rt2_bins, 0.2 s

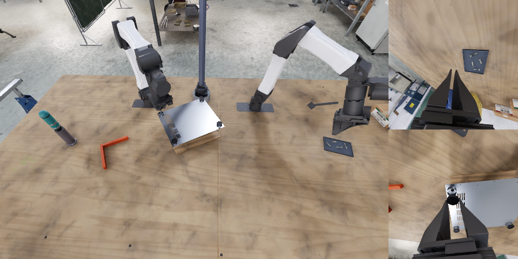R 216 -183 135, 8 6 -99, -59 81 1, 26. L 308 566 115, 45 18 -87, -76 59 -27, 8. Camera 806 51 719, -62 -8 -78, -8 100 -4

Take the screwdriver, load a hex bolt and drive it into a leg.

0 127 128 123 127 128 129 175 126 152 123 137 149 134 227
